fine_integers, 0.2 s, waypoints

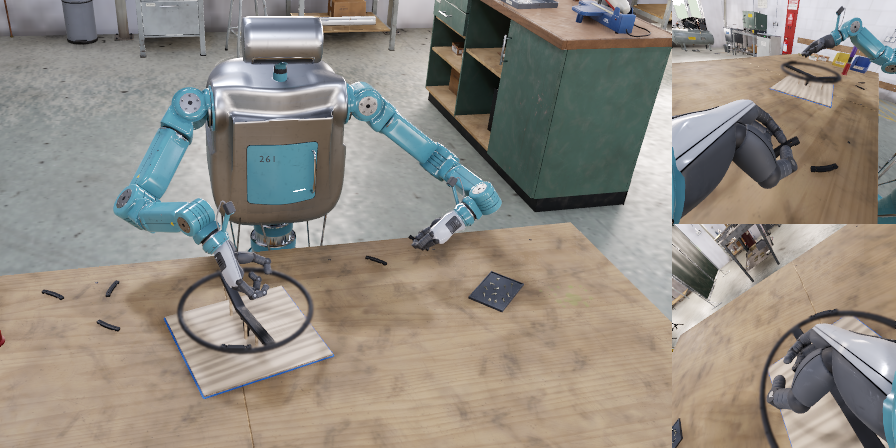R 616 -109 168, 7 91 -41, 84 -27 -47, 12, tips 17 28 107, 18 67 107, 6 43 74. L 412 311 94, -43 -60 -67, -83 56 3, 0, tips 18 -36 105, 19 -58 107, 6 -45 63. Base. Camera 1862 -316 1093, -82 23 -52, 24 97 5
61566,-10900,16778,-18290,-9469,-7005,1232,1727,2769,10660,1757,6661,10749,636,4340,7418,41186,31085,9439,11113,-20675,4591,34,1758,-3615,10549,1857,-5805,10732,638,-4492,6271,0,0,0

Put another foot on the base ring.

59540,-8672,17468,-17184,-8086,-7235,1240,1730,2745,10671,1753,6641,10754,634,4372,7473,42680,27691,10927,11744,-18942,5224,32,1807,-4101,10322,1941,-5324,10494,640,-4468,6279,0,0,0
